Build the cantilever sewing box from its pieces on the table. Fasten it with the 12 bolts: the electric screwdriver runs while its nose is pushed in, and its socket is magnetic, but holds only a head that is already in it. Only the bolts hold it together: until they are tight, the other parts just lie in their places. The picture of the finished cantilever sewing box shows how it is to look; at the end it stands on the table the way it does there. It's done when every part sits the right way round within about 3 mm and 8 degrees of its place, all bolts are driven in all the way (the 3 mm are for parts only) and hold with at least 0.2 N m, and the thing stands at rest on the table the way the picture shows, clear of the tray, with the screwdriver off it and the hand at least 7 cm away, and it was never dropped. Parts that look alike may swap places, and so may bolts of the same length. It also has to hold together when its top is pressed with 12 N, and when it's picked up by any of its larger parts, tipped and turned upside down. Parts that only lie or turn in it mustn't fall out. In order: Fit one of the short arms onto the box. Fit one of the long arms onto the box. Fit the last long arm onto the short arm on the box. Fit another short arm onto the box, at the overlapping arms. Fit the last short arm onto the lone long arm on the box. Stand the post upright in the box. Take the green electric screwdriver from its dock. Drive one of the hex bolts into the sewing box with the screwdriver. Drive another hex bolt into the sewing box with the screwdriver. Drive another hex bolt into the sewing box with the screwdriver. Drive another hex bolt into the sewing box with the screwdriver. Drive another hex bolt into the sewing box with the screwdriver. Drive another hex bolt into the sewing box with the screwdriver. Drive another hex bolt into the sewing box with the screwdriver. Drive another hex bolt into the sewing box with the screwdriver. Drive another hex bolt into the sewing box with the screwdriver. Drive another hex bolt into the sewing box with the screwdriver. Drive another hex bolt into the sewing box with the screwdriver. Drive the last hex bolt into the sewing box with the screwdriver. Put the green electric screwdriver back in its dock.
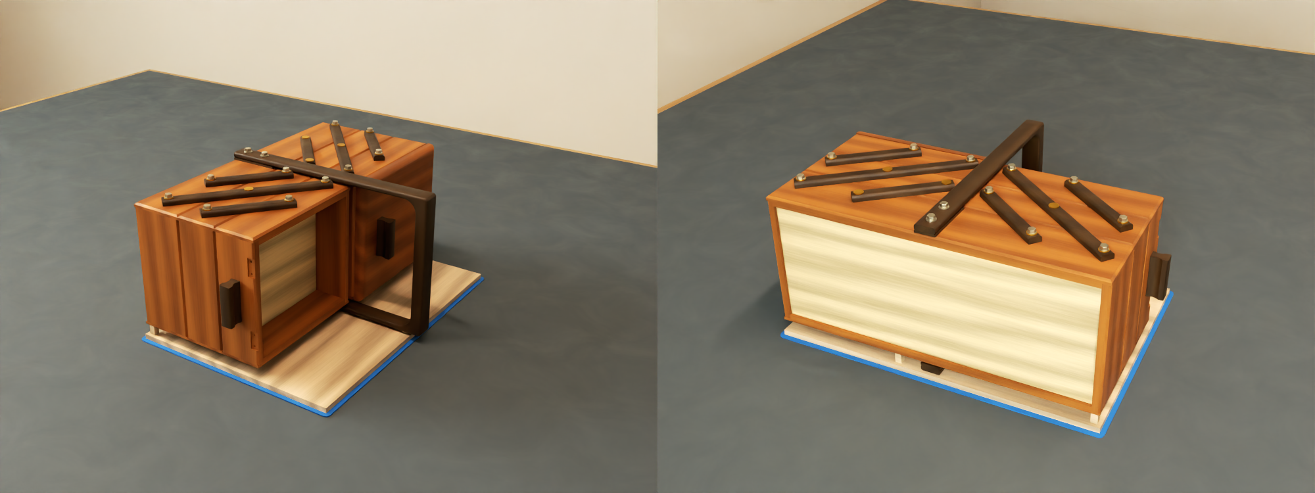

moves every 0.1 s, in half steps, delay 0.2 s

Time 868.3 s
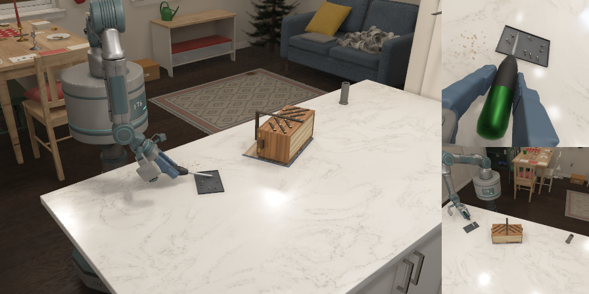C528 R458718608565575512518500402036e410576619

hold
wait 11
R502498504
hold
R502500504
hold
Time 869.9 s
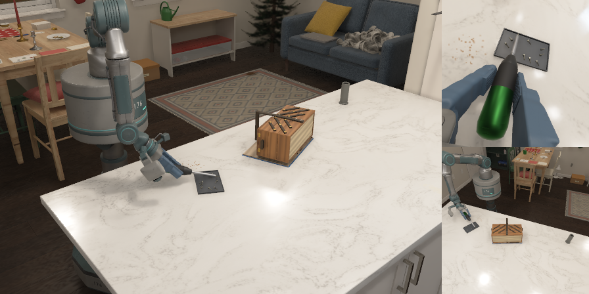C528 R460718608564575512518500402036e412576619

R505500504
hold
hold
R502500504
hold
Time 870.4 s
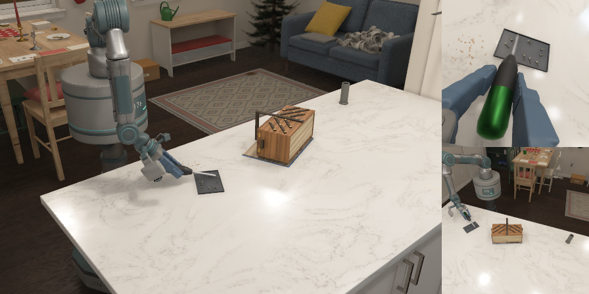C528 R461718608564576512518500402036e412577619

hold
R503500502
R505500504
hold
R504500505
hold
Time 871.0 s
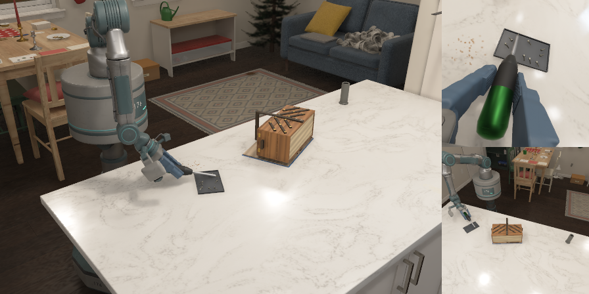C528 R461718608565575512518500402036e412577619

R502500504
hold
hold
R502500504
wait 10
R500498503
R492490501
R481480499
R470476498
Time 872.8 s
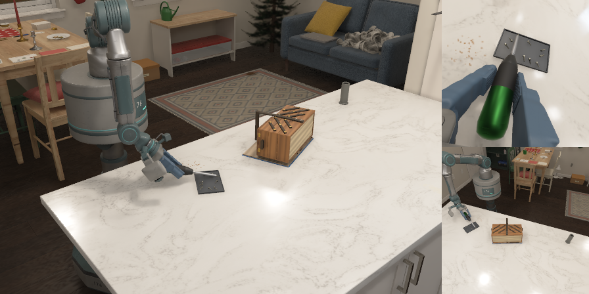C528 R461718608564576512518500402036e412576620

R461476496
R456482495
R462486494
R477492498
hold
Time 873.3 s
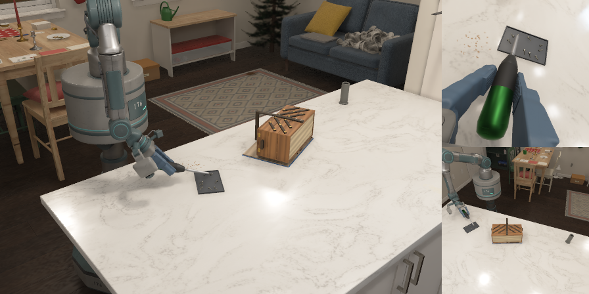C528 R452714607564576512518500402036e405572619

hold
hold
hold
hold
hold
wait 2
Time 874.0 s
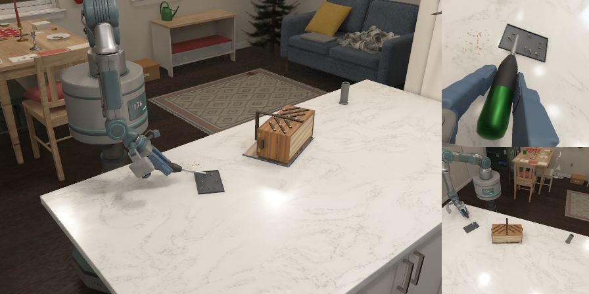C528 R451714606564576512518500402036e404572619

hold
hold
hold
hold
hold
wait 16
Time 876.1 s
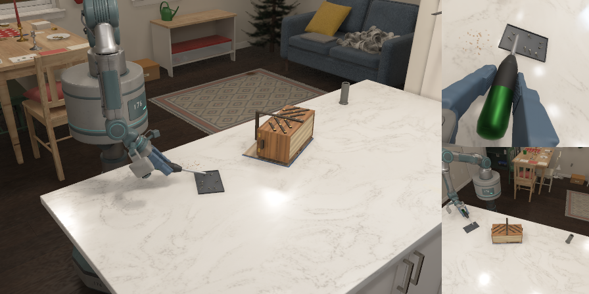C528 R451714606564576512518500402036e404572619

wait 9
R499490502
R500468503498498499500
R508440503494494498500
R525422506485484497500
R546416509479474495500
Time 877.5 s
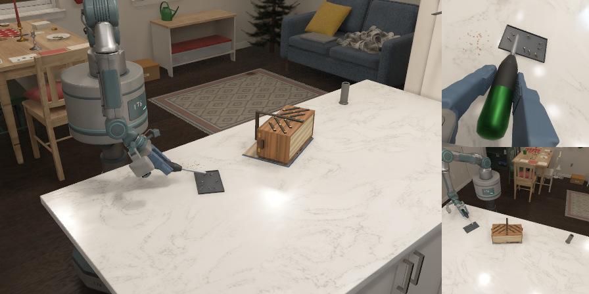C528 R452711606564576512519499402036e404567621

R564420507475462494500
R575424506470454493500
R582430506469450492500
R589432511467448491500
R593436516467448491500
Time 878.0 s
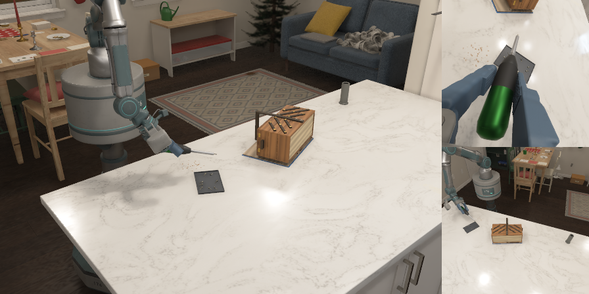C528 R466692608563576514546478414036e412553632

R595438520465448490500
R595442525465448490500
R596442531467446488500
R597442537468448489500
R596442541468448489500
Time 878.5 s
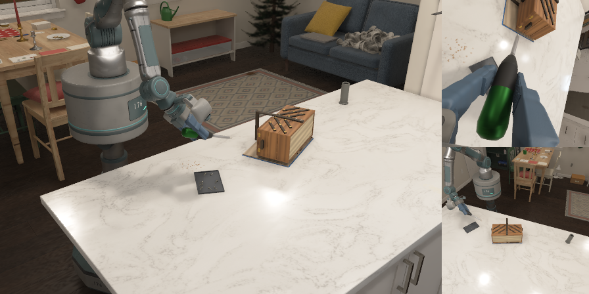C528 R490678612561577520575453454036e424547643

R596444545468450489500
R598444549468450489500
R598446552469450488500
R599450558469450488500
R595454563469450488500
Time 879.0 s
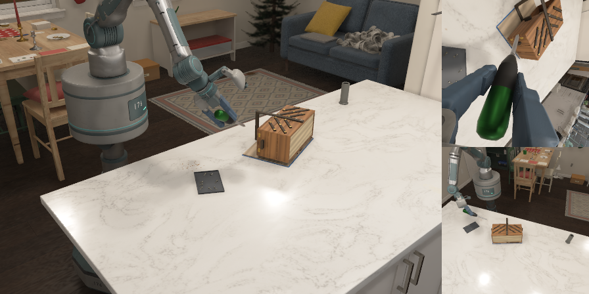C528 R515664623557578526580440506036e434544655

R590454566469452488500
R586454573471452486500
R582456578471452486500
R577458581472452487500
R574460584471452489500
